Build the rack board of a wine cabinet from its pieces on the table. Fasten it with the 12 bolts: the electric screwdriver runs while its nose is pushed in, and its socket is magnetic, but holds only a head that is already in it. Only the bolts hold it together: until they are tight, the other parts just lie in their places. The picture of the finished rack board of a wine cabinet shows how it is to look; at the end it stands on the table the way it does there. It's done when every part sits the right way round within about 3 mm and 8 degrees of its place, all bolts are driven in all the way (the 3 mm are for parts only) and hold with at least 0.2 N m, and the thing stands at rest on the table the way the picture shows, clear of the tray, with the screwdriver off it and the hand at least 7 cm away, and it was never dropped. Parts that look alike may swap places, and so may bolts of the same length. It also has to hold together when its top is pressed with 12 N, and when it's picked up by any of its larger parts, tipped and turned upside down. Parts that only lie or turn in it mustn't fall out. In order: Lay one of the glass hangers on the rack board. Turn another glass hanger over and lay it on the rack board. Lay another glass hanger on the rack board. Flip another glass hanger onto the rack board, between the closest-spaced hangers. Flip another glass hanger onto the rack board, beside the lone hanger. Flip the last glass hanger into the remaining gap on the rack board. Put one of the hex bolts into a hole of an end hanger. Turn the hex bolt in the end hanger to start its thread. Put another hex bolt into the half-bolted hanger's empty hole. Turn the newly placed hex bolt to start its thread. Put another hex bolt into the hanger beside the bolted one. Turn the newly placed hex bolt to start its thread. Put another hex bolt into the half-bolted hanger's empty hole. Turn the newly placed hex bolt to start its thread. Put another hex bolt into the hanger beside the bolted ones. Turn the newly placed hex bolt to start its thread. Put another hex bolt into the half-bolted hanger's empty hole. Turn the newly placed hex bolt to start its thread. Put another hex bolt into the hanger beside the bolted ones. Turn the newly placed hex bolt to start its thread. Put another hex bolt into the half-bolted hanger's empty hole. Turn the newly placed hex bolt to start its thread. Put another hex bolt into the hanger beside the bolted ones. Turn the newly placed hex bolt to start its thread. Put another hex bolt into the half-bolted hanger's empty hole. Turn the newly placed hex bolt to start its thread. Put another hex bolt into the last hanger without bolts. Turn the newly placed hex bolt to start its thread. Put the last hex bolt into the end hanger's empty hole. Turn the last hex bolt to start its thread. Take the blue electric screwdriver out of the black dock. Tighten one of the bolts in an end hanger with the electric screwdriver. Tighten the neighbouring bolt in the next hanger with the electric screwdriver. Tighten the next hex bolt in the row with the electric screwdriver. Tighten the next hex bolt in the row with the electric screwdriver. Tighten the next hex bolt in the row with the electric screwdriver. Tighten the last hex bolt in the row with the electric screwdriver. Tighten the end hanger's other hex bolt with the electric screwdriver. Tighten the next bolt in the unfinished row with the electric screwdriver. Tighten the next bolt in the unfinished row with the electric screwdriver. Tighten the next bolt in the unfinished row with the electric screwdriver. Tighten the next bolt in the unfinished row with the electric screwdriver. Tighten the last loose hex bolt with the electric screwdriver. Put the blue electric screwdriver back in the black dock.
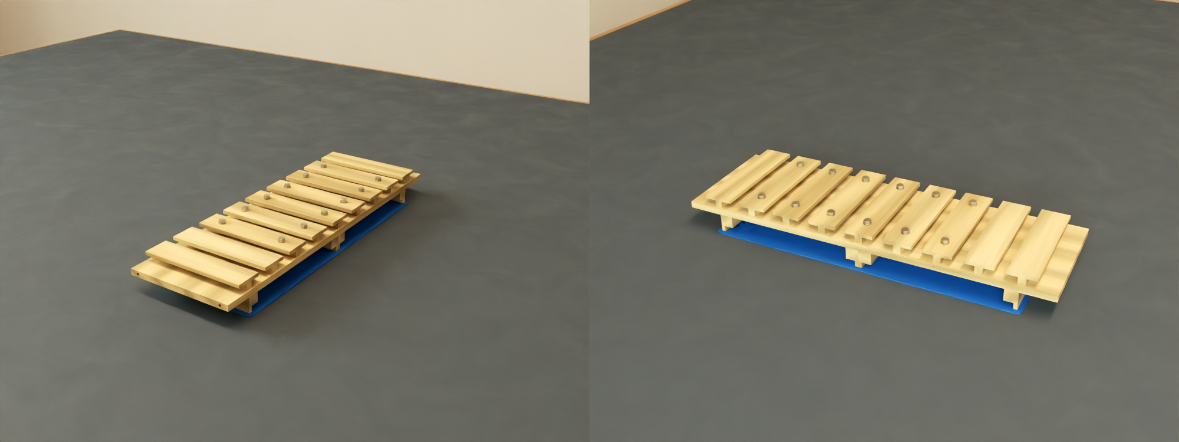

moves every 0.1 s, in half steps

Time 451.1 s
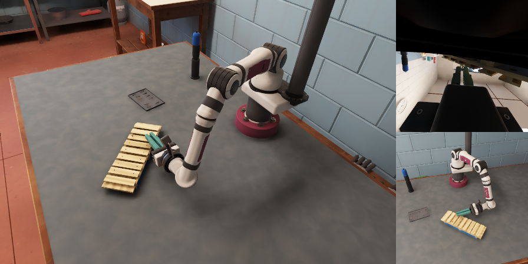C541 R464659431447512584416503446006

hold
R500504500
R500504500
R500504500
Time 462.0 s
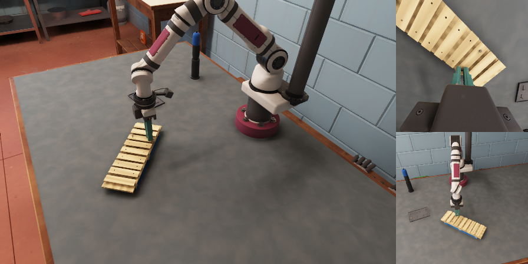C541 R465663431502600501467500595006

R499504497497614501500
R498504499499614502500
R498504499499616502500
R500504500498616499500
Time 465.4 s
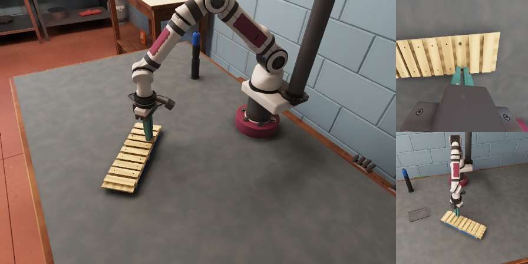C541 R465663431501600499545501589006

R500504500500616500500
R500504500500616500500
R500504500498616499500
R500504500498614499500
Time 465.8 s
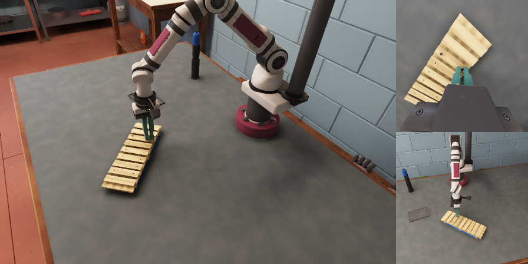C541 R465663431499600499596501529006

R500504500500616500500
R501504498500616500500
R501504498500616500500
R501504498498614499500
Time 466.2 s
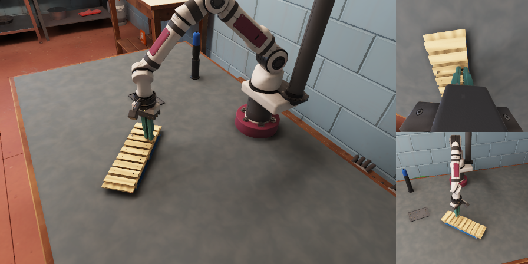C541 R465663430498600500587501451006

R503504499497610501500
R501504498499594502500
R501504498500572500515
R503504499498540499510
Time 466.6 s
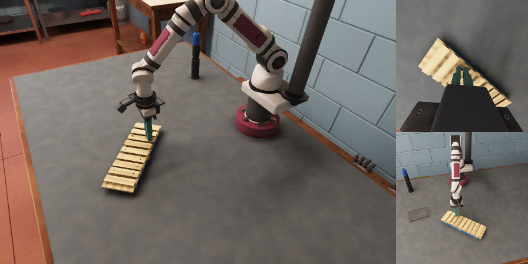C541 R465663430498600501539502408006

R503502499
hold
hold
hold
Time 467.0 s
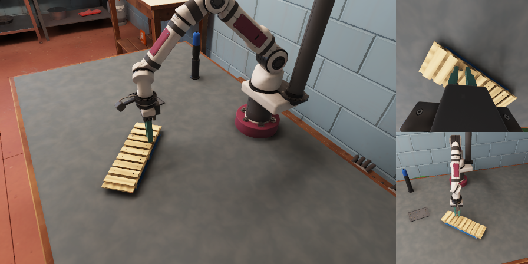C541 R466663430498600500533501405016

hold
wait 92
R500496500
R500488500
R497478503500496500500
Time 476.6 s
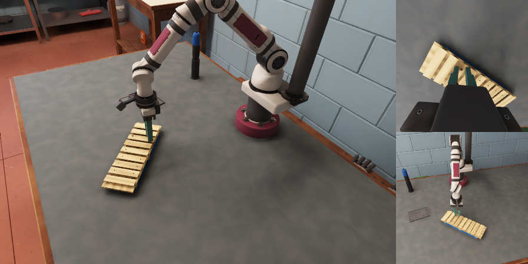C541 R466662430498600500533501406016

R494472510500484500500
R487474523500466500500
R477480536500444500500
R470486551500424500495
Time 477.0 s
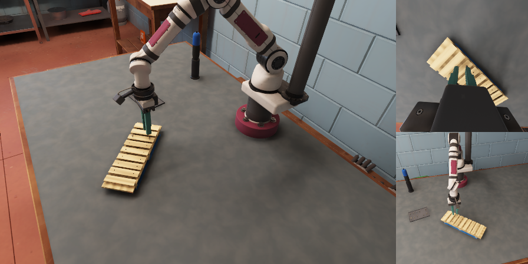C541 R463657434498600500553501415016

R466490562502406501500
R465492570502396501500
R466496577502390501500
R470500578500390500500
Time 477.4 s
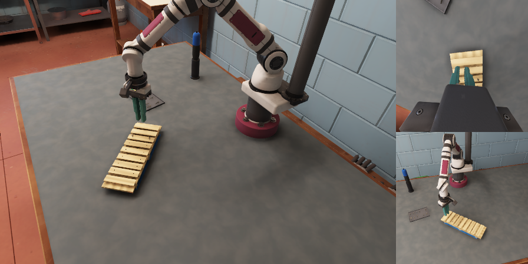C541 R456655449499600499596501470011

R472500579500390500500
R474500580502388501500
R475500581502388501500
R481498583502388501500
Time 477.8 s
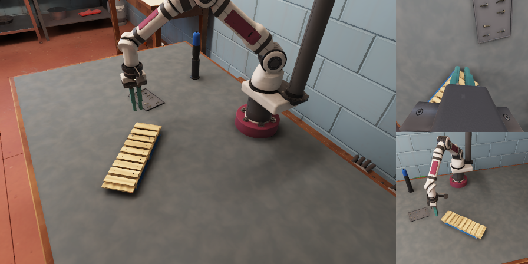C541 R450655465500600498588501547011

R487498585502388501500
R490502588502388501500
R491504591502388501500
R493508590502390501500
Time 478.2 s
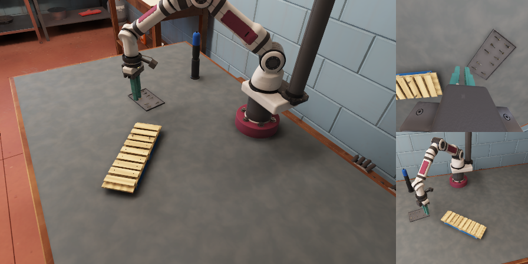C541 R447655483502600498529501596011

R497516587502392501500
R500522579502400501500
R502528567502412501500
R502532550502430501500
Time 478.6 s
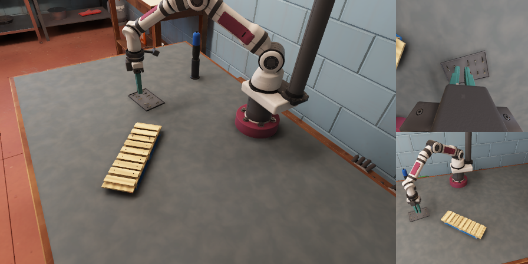C541 R447659499502600499460502592011

R502534533502454501500
R500532517502476501500
R500528504502490501500
R500520500
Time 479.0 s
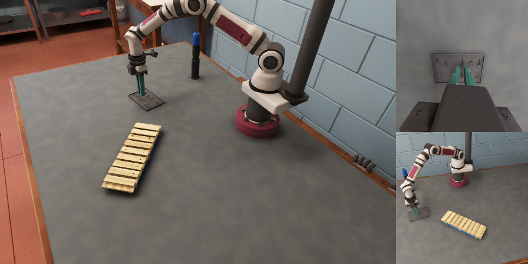C541 R447666504502600500441501580011

hold
R500502500500500500500
R500500500
hold
hold
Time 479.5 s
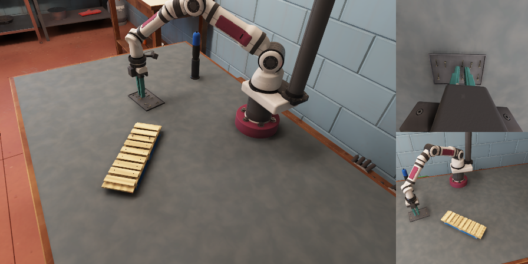C541 R447667504502600501440501580011

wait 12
R500502500
R498508499
R498514499500498500500
R500516500
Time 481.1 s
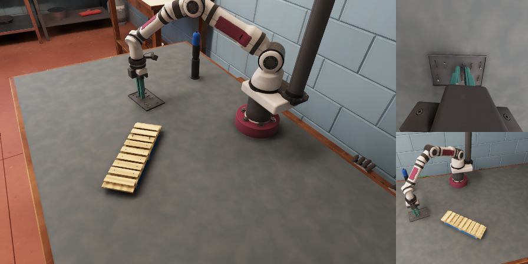C541 R447669504502600501440501580011

R500514500
R500510500
R500508500
R500506500
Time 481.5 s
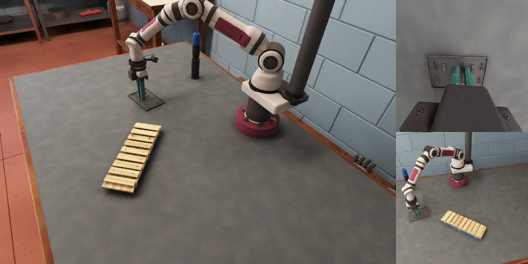C541 R447671504502600500440501580011

R500504500
hold
R500502500500500500489
hold
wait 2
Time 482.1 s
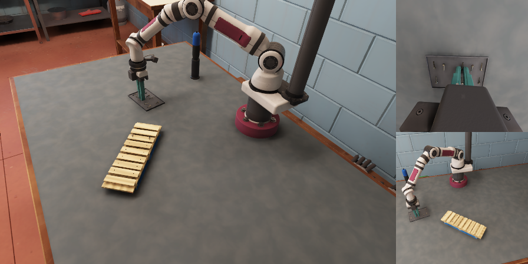C541 R447671504502600500440501580006

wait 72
R500494500
R500484500
R500466500
R501454496502496501500
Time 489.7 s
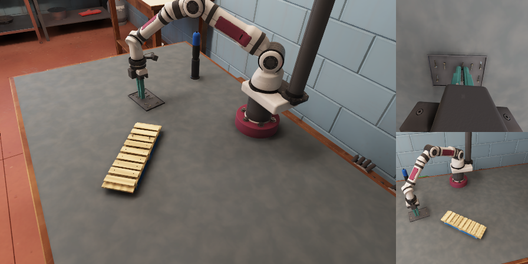C541 R447668504502600501440501580006

R502444484510488502500
R501442468521480502500
R502446451532470501500
R501456436540460502500
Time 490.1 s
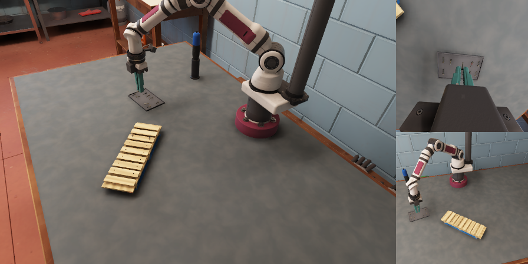C541 R447656498499599514430489570006

R502468423545452505500
R500480416549450506500
R501490413552448505500
R499496414552446505500
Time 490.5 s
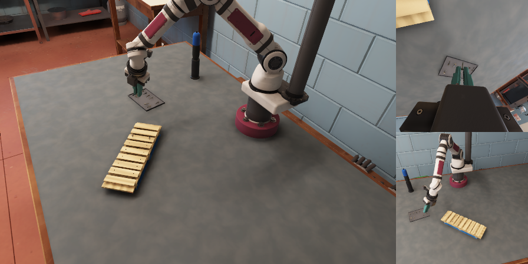C541 R447651481485588544412468534006

R499498420552446505500
R496500421553446507500
R494500421553446507500
R495500419551446507500
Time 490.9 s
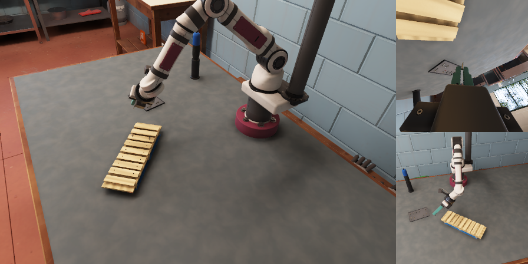C541 R447651464460566564410460485006

R497500418552446505500
R500502416552446505500
R500502416553446507500
R502500417553446507500
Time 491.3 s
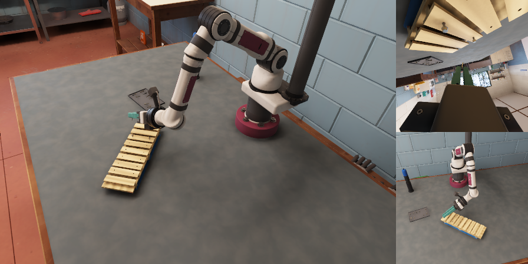C541 R447651447433540563426471440006

R501504419551448507500
R500508423547450505500
R498512433541456505500
R499514446535464505500
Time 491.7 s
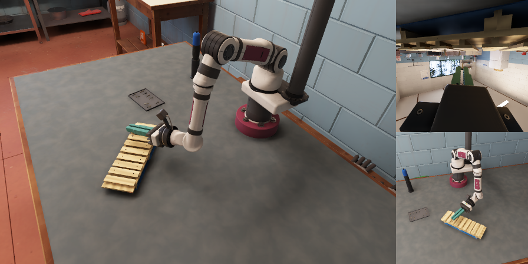C541 R447653431413518546453493412006

R498518465523476502500
R497520480513486501500
R497516492506494500500
R498512499
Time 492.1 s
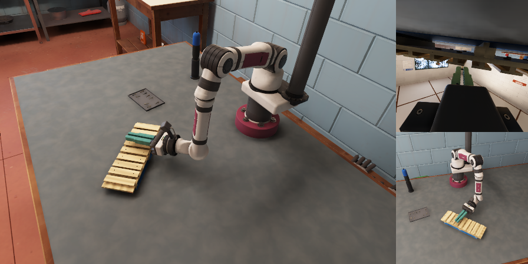C541 R447656425408511537464504407006

R499508502
R500506500
hold
R500502500
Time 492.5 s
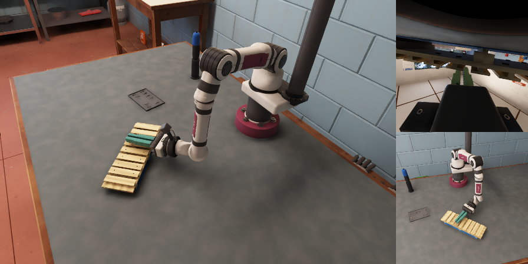C541 R447658426408511537464504407006

hold
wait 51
R498502499
R497504501
R499504502
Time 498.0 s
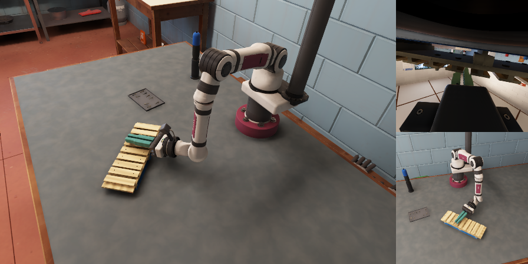C541 R447658426408511537463504407006

R500504500
R500504500
hold
R500502500
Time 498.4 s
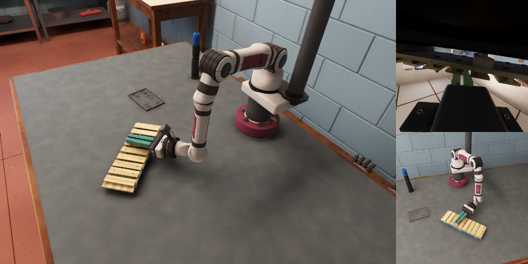C541 R447659426408511537463504407006

R500502500
R500504500
R500504500
R501504498
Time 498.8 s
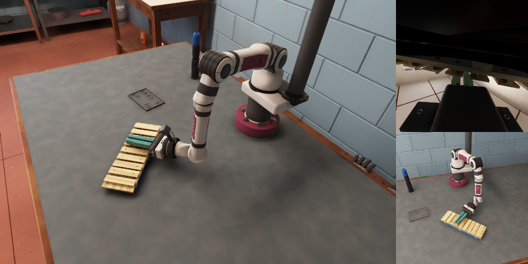C541 R447660426408511537463504407006

R501504498
R501504498
R500504500
R500504500
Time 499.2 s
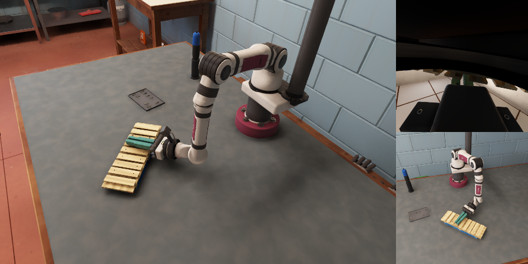C541 R447660425408511537463504407006

R500504500
R500504500
R500504500
hold
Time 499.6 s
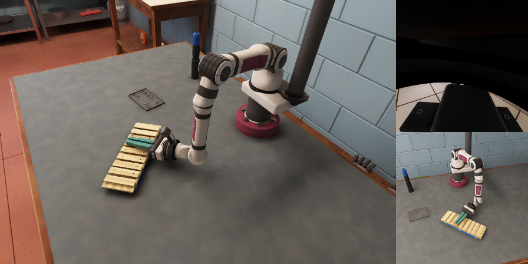C541 R447661425408511537463504407006

R500502500
hold
hold
hold
